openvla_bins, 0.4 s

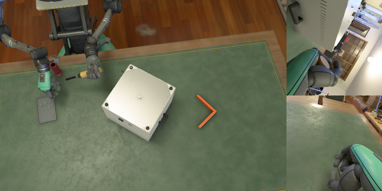R -432 -15 1291, 35 46 81, -26 88 -39, 2, tips 18 34 106, 18 60 108, 6 43 74, -10 40 66, -22 39 60. L -232 -91 1164, -11 49 -86, -45 -80 -40, 0, tips 36 -63 102, 20 -36 70, 5 -34 69, -9 -33 63, -22 -31 60. Base. Camera 1296, 0 -36 -93

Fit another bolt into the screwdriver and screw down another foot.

77 157 154 138 145 187 5 128 128 128 128 128 128 128 128 128 128 128 128 128 128 128 115 144 183 194 97 114 0 128 128 128 128 128 128 128 128 128 128 128 128 128 128 128 128 128 128
